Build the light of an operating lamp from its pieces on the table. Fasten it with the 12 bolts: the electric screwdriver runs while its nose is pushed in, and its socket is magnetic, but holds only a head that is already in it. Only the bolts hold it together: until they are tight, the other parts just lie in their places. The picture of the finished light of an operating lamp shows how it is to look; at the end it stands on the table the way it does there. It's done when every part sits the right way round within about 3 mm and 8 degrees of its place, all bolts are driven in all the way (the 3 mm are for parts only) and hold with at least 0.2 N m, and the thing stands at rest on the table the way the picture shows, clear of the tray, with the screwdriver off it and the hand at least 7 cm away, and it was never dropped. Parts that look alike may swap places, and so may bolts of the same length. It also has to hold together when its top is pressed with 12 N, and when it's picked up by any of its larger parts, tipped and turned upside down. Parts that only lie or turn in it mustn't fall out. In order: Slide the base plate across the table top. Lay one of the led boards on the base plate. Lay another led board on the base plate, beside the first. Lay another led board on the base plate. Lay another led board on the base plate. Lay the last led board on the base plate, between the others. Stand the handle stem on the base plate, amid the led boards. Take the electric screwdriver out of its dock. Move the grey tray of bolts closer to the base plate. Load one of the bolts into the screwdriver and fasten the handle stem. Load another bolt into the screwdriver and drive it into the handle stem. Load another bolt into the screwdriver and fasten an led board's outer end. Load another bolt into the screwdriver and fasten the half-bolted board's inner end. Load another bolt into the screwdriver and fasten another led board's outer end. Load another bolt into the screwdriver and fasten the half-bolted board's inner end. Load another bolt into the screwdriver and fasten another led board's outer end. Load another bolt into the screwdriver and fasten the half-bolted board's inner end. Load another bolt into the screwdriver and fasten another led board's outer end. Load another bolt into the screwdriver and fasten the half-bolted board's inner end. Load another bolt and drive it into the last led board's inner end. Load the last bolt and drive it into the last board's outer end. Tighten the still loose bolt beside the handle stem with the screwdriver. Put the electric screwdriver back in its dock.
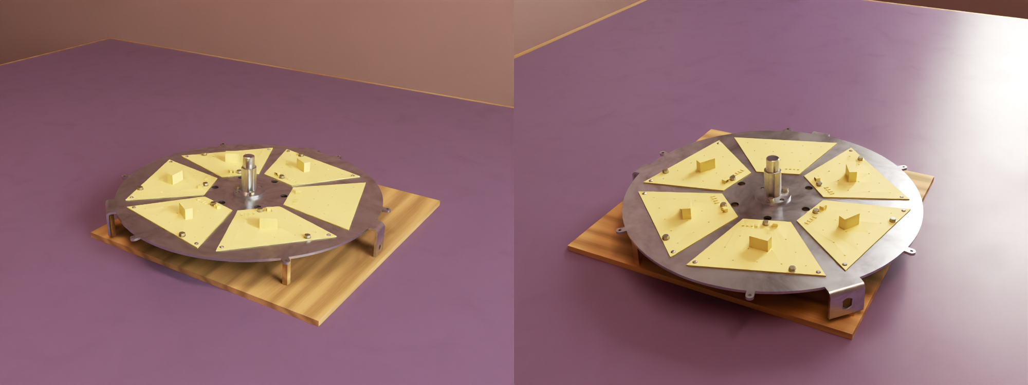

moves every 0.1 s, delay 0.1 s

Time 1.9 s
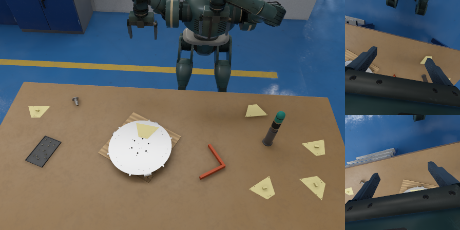C553 R464718530499600500600501491110e433680598 L547706521501600499600499491110e613685528

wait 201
R500497500 L500497500
R500490500e500490500 L500490500e500490500
R500481500e500480500 L500481500e500480500
R500475500e499474500 L500475500e501474499
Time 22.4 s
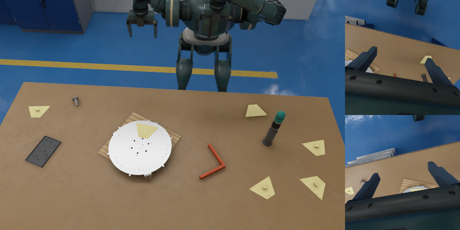C553 R464714530499600500600501491110e433675598 L547701521501600499600499491110e613680528

R500474500e499473500 L500474500e501473499
R500475500e499474500 L500475500e501474499
R500480500e498478500 L500480500e501478498
R500488500 L500487500
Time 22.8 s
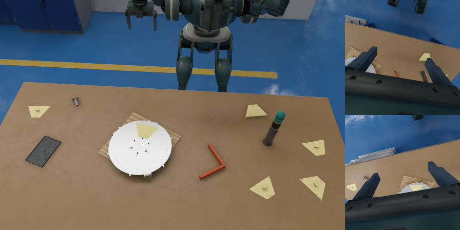C553 R464703530499600500600501491110e433665598 L547691521501600499600499491110e613670528

hold
R500499500
hold
hold
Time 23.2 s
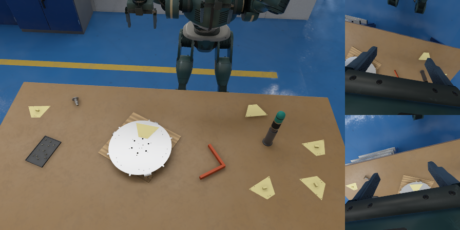C553 R464702530499600500600501491110e433664598 L547690521501600499600499491110e613669528

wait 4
R497501501500502500500
R493503502500506500500
R488506504499509499500
R485509505499512499500e493509511
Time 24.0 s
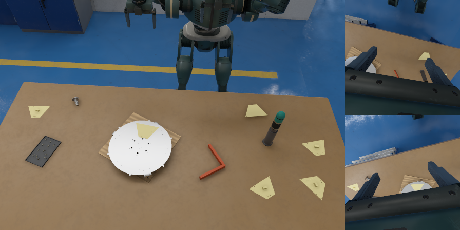C553 R462703530500600500599500485110e432666599 L547690521501600499600499491110e613669528

R482511507500515498500
R480514508500518498500e491514514
R479518509500520498500
R480522509500522497500e489522515
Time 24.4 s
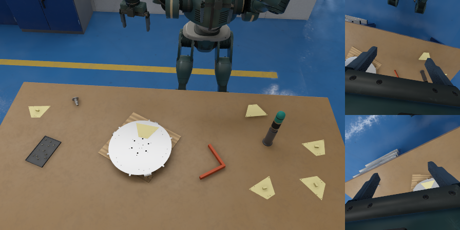C553 R454708533503600499593497462110e428673605 L547690521501600499600499491110e613669528

R481526509501523496500
R484530508502523495500e488528512
R489534507503523495500
R495536505503523495500e489533505
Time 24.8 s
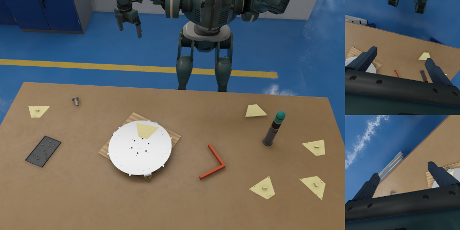C553 R446720537509600499574492434110e422685610 L547689521501600499600499491110e613669528

R501538502504522495500e490537500
R508538499504520495500e491536495
R514538496505518496500e493535490
R520535494505516497500e495534484
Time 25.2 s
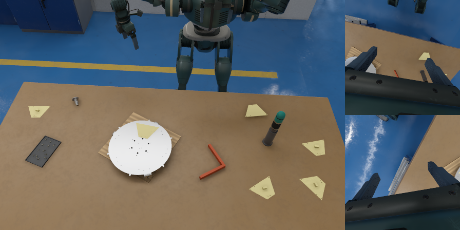C553 R447736537517599500549491413110e419700609 L547689521501600499600499491110e613669528

R525534493505515498500e496534480 Le500499501
R529529490504513499500
R533526489504511500500e500522472
R534524490504510501500e502518471
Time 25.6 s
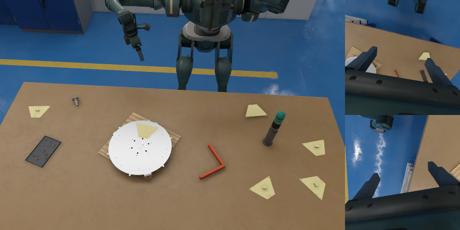C553 R458750534520598503530497405110e418713598 L547689521501600499600499491110e614668528

R534519490502508503500e503513470
R533516492501507504500e505511469
R530512493501506505500e506506470
R527510494500505505500e507501471
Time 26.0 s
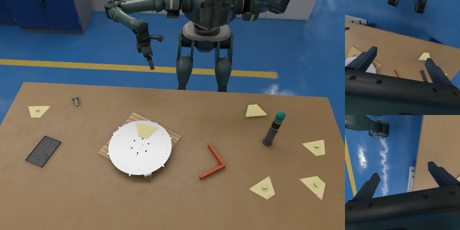C553 R472758529515599504518501402110e420718585 L547690521501600499600499491110e613668528

R524508496499504506500e507499474
R521506497499504506500e507498476
R518505497499503505500
R514504498498503505500e506495483
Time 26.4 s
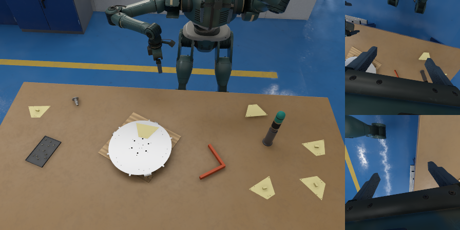C553 R482762528507600503512502401110e423717574 L547689521501600499600499491110e614668528

R510503499498502504500
R508502499498502503500e503494490
R505502499499501502500
hold
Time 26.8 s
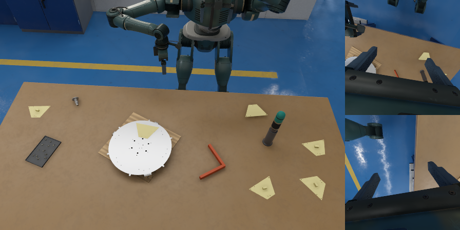C553 R486763527501600500508500400110e424715570 L547690521501600499600499491110e613669529

R501499500
R501500501500500500500
hold
hold
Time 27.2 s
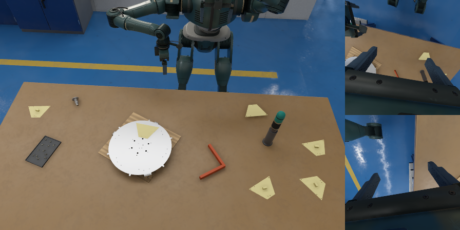C553 R487763527501600500508500400110e425715569 L547689521501600499600499491110e613669529

hold
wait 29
R499501497500502500500 L500503499500498500460e503496503
R497502493500506500500 L500507497500493500460e506493505
R494503486500513500460 L501514492500485500460e509491507
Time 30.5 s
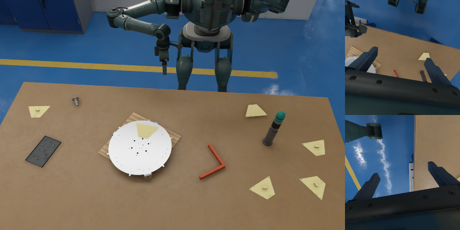C553 R486763526501600500504500400110e425715569 L547691520501600499600499495098e614668530

R490504478500521500460 L500522486500476500460
R486506470500529500460 L500530481500468500460
R482507464500536500460 L500535478500462500460e506507496
R480508461500539500460 L500538476500459500460
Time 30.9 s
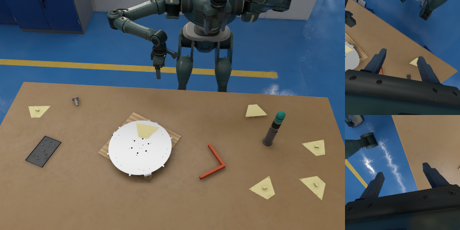C553 R480765514501600500464500407079e426717566 L548703513501600500592499539062e617668529

R479508460500539500460 L501538476500458500460
R480509459499539501460 L501538476500458500460
R482510458499540501460 L500539476499458500460
R484510458499539500460 L499540476499458500465e497509495
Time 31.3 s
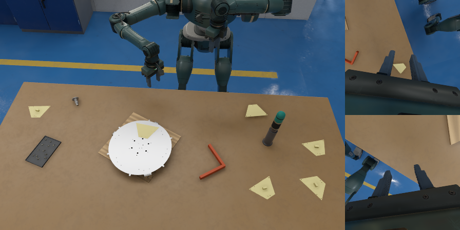C553 R471769497501600500418500442043e430719560 L548719504502600500552499585026e618673527

R483508458499539500460 L499540477500458501500
R484506461500537501466e516499479 L499539477500458501500
R485505467500532501500 L498538476499458500500e491511493
R488505474499525500500 L498538476499458500500
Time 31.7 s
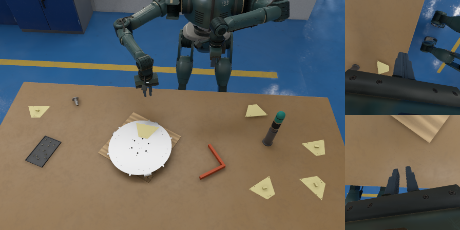C553 R465772482500600500400500492007e437719551 L548737494501600501492499600000e615678524

R491504483499517500500 L499537476499458500500
R495503491499509500500 L501539476500458500500
R498500496499504501500 L501539477500458500500
L500539478500458500500
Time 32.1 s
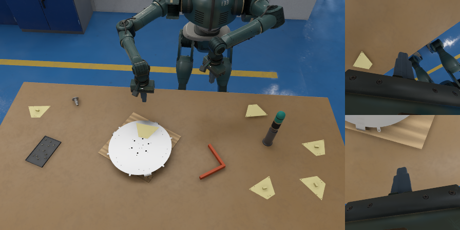C553 R462774477500600499400500509000e439719548 L547753485500600502435499576000e610685521

L501539477499458500500e485518494
L501537477499461500500
L500533480499465500500
L500526484500472500500
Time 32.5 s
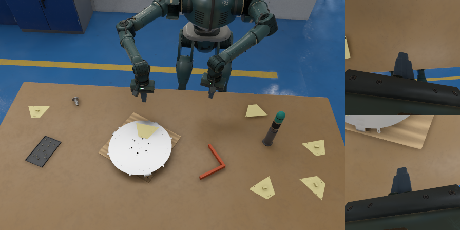C553 R462774477499600499400500509000e439719548 L546769475500600501404500528000e604693518

L500517489500481500500
L500509494499489500500
L500503498
hold
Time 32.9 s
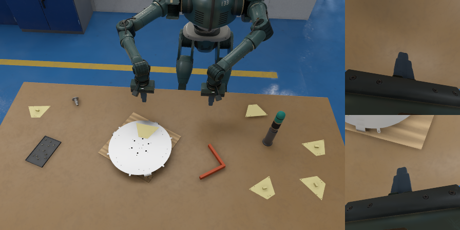C553 R462774477499600498400500509000e439719548 L546774472500600501400500509000e601697518

hold
hold
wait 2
B505497500
B513491500
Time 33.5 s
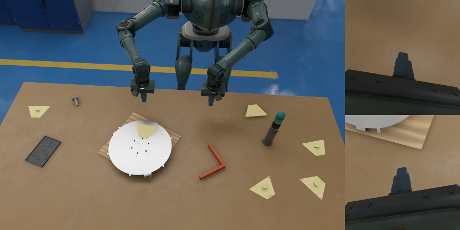C553 R462773477499600498400500509000e439719548 L546774472500600500400499509000e601697517

B523484500
B532478500
B540473499
B546470499
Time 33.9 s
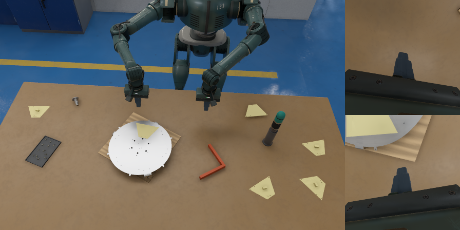C553 R452773465499600498400499509000e429719536 L536774460499600500400499509000e591697505

B550467499
B552465500
B553464500
B552465500
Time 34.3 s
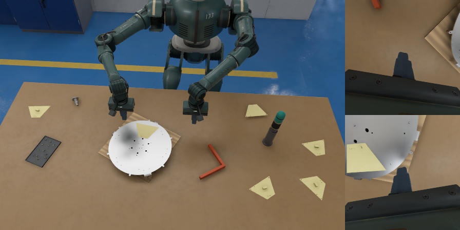C553 R435774444500600499400500510000e413719515 L519774439500600500400500510000e575697484

B549468499
B544471499
B537475500
B529480500
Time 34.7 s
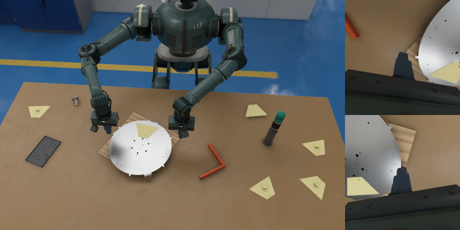C553 R421774426500600499400500510000e399719497 L505774420500600501400500510000e560697466

B520486500
B511493500
hold
hold
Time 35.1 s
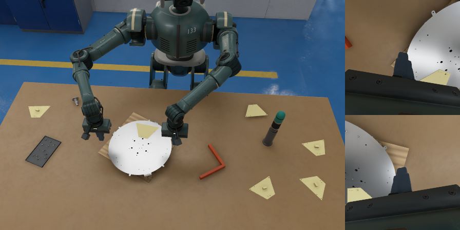C553 R417774420500600499400500510000e394719491 L501774415500600501400500510000e556697460

hold
hold
hold
hold
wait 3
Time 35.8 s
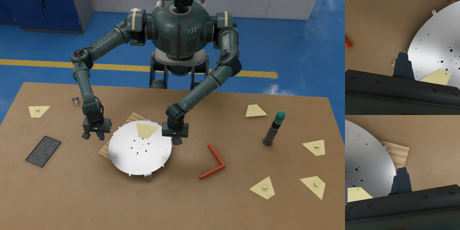C553 R417774420499600499400500510000e395719491 L501774415500600501400500510000e556697460

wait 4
L501500500
R501501501 L502500501
R502501501 L502500501
R502501501 L502500501
R502501501500499500500
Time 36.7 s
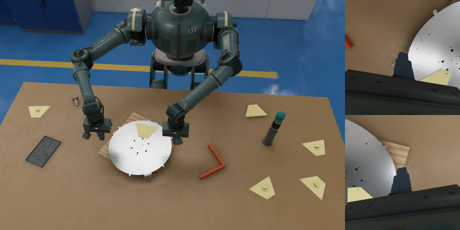C553 R417774421499600499400500510000e394719492 L502774416500600501400500510000e557697460

hold
hold
hold
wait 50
R500502500 L500501500
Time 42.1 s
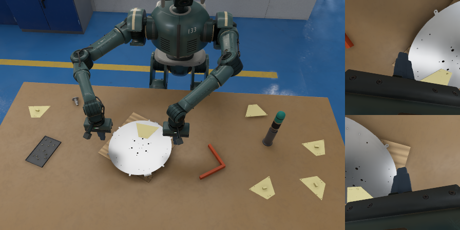C553 R418774421499600499400500509000e394719492 L502774416500600501400500510000e557696460

R500506499 L500506500
R500512499 L500512500
R501519499 L500519500
R502524500 L500523499
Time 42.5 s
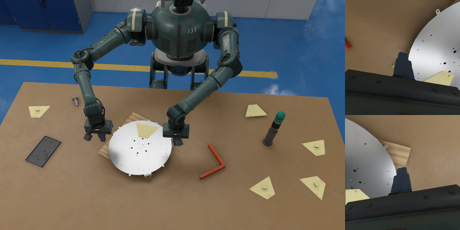C553 R418779421499600499400500509000e395721491 L502779416500600501400500510000e557699460

R502524499 L499523499
R503521499 L498520499
R504513500 L497513499
R505506500 L495506499
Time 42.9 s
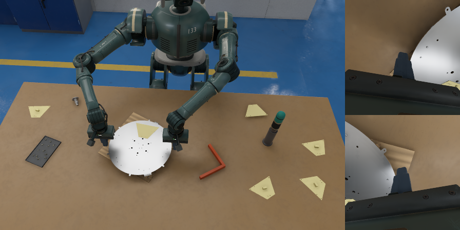C553 R419787420499600499400500509000e396725491 L501787415500600501400500510000e555705459

R504501500 L495502500
R504500500 L495500501
R503500500 L496500500
R504500499 L496500500
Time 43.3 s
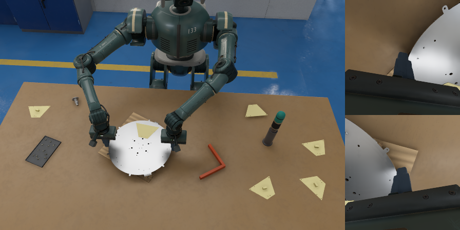C553 R421788420499600499400499509000e397725490 L499787415500600501400500510000e553705460

R504500499 L496500500
R505500499500500499500 L495500500500500501500
R506500499 L494500500
R507500499
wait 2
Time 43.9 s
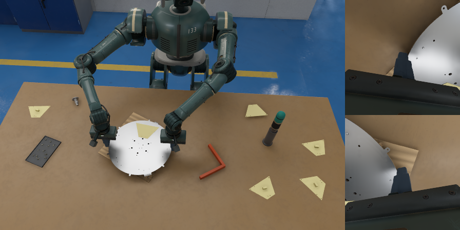C553 R421788420499600499400499510000e397725490 L499787415500600501400500509000e552706460

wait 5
R507500500 L494500501
R508500501 L494500502
R509500505 L496500505
R511500509 L498500509
R513500512 L499500514
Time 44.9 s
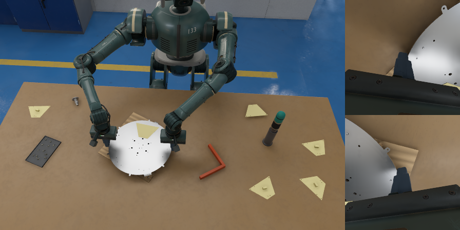C553 R421788421498600498400499510000e396725491 L499787416500600500400500509000e554704459

R513500513 L500500516
R513500514 L501500517
R514500515 L501500517
R514501515 L501500517
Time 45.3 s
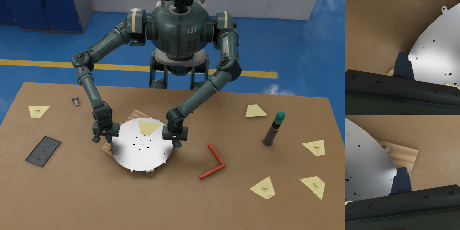C553 R424788427498600498400499510000e393725495 L502787421500600500400500509000e559701459

R513501515 L501500517
R513501515 L501500518
R513501516 L501500518
R514501516 L501501518
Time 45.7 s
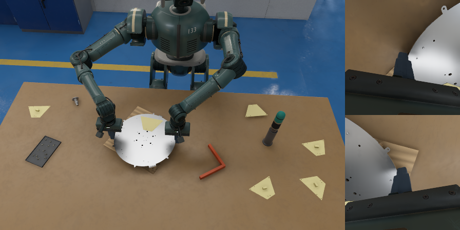C553 R426788432498600498400499510000e390725498 L504787427500600500400500509000e563697460

R514501515 L501501518
R514501515 L501501518
R514501516 L501501518
R514501516 L501501518
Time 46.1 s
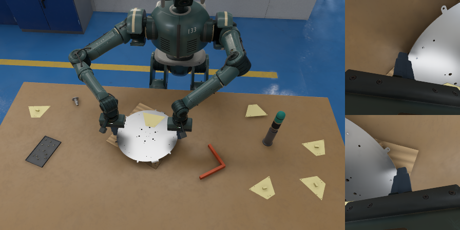C553 R429788438498600498400499510000e388725500 L507787433500600500400500509000e566694460

R514501516 L501501518e503492502
R514501517 L501501518
R514501517 L501501519
R513500516 L500501518
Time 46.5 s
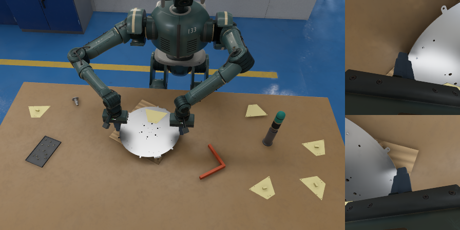C553 R432788444498600498401499510000e386725503 L510787439500600500400500509000e569691461

R512500514 L499501516
R511500511 L498501513
R511500508 L497500510
L496500507
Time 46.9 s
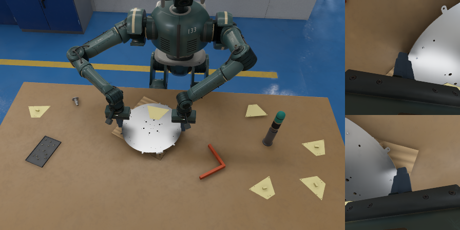C553 R434788449498600498400499510000e385725505 L512787444500600500400500509000e570689462

hold
R508500502
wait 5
R507500502 L496500503
R506500502 L497500503
